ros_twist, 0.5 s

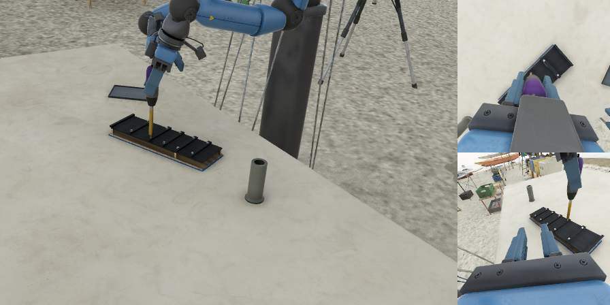R 363 -8 164, 17 94 -29, 98 -18 0, 30. L 529 133 180, 30 -18 -94, -54 -84 -1, 37. Base. Camera 1222 1280 735, -57 -67 -48, -79 61 9

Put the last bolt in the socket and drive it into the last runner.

right_twist: {linear: {x: 0.000, y: 0.000, z: 0.000}, angular: {x: 0.00, y: 0.00, z: 0.00}}
right_gripper: {position: 0.030}
left_twist: {linear: {x: -0.003, y: -0.003, z: -0.007}, angular: {x: 0.00, y: 0.00, z: 0.00}}
left_gripper: {position: 0.027}
cmd_vel: {linear: {x: 0.000, y: 0.000}, angular: {z: 0.000}}
